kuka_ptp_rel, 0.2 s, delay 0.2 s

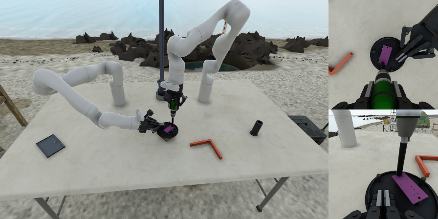R joints -34 79 -56 110 -15 31 122, 400 -44 75, -24 89 -39, 96 26 0, 3. L joints 9 34 -51 88 28 70 150, 414 26 227, 0 -1 -100, -57 -82 1, 30. Camera 1085 -98 741, -78 9 -62, 9 100 2

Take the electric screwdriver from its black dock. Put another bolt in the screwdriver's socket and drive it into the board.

R: GRIP(4.4)
L: PTP_REL {A1 -0.01, A2 0.03, A3 0.02, A4 0.15, A5 0.05, A6 -0.16, A7 -0.06}
L: GRIP(0.5)
